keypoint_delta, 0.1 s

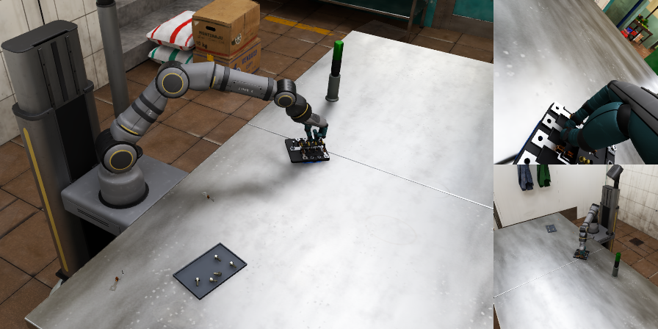R 218 923 1331, -1 99 14, 100 1 5, 0, tips 13 32 104, 14 45 105, 5 36 60. Base. Camera 949, 1 61 79, 100 -1 0

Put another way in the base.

R497501495506498510506497510t500502499i500499499m500500500
